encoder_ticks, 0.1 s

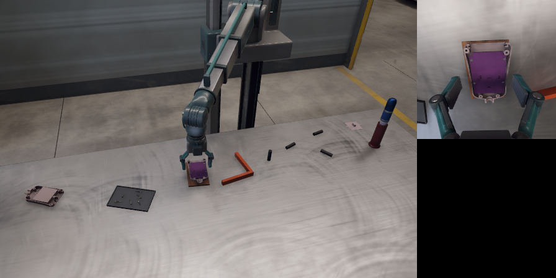R joints 33 80 173 119 0 -80 -25, 671 -403 38, 0 1 -100, 13 99 1, 86. Torso joints 670. Base. Camera 1570 -610 888, -76 21 -62, 26 97 1
2424,2955,173,119,2048,1141,1758,86,670,0,0,2048

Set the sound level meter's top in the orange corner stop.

2421,2939,175,121,2048,1158,1760,86,670,0,0,2048
